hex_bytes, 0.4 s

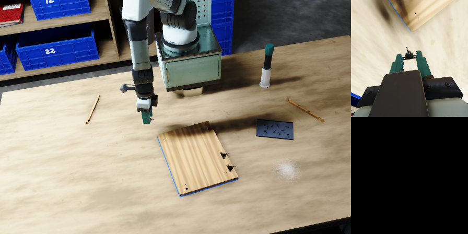R -181 1076 1065, -3 100 -1, -15 -2 -99, 33. Camera 1173, -5 71 70, 100 6 0

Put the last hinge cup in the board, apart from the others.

C5E7C57DD8047DA5EFFFF
